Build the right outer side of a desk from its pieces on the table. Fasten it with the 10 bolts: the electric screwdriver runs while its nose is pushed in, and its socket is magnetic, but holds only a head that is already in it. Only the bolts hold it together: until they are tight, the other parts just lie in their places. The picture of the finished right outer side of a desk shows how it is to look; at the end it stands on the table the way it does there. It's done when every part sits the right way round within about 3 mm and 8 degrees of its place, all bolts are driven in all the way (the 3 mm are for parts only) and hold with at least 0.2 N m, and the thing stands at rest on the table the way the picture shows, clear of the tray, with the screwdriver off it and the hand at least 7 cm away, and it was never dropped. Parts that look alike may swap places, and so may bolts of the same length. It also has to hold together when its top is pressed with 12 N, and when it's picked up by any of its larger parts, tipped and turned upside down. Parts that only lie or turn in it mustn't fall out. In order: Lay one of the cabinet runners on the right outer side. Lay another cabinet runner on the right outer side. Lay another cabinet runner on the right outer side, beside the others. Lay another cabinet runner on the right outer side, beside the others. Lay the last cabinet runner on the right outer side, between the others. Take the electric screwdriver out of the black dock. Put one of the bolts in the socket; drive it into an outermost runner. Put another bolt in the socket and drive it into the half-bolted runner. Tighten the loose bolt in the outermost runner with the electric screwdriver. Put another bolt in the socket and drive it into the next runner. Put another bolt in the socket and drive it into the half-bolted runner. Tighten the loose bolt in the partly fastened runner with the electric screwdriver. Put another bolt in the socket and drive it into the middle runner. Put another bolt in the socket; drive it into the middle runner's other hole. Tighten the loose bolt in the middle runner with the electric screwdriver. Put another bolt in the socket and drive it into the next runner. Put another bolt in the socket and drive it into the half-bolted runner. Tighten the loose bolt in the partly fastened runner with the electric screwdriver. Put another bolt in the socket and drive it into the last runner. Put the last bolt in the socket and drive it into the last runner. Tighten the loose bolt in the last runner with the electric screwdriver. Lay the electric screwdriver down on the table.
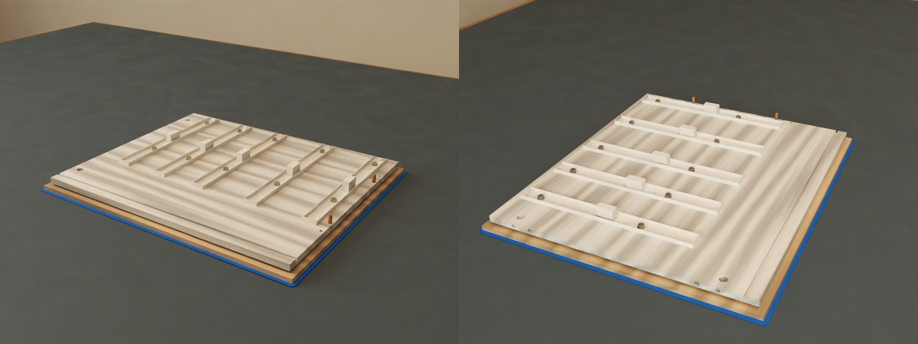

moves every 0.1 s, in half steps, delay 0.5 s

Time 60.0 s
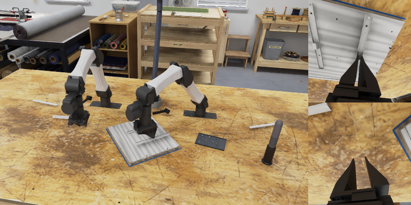C529 R412690517501600499600499491029 L507692496501600505550503413007

R436500562502578499500
R440498564499578498500
R445500565499576498500
R453502565500574500500
R459506560500568500500
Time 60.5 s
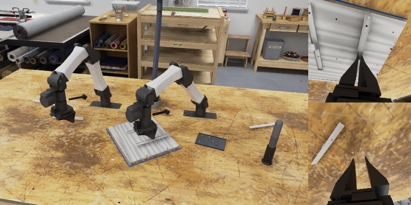C529 R393690529500600499575500434029 L507693497502600505550503413007

R465508551500558500500
R472508544500548500500
R482508530500532500500
R489508520500520500500
R495506511500510500500
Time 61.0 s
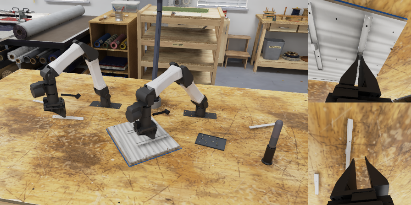C529 R380690544500600499523500403029 L507693497502600505550503413007

hold
hold
hold
hold
hold
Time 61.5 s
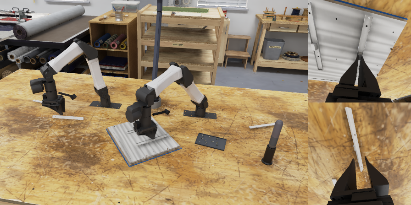C529 R375692552500600500493500400029 L507693497502600505550503413007

hold
hold
hold
hold
hold
hold
hold
hold
hold
hold
hold
hold
hold
hold
hold
R499500498
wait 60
R500504500 L502504499
R500510500 L502510496501500502500
R500520497 L502512496
R500528497 L502510499
R500530493 L502508499
R500522486 L502508499
R500512478 L499506498
R500504476
R500496476 L500504500
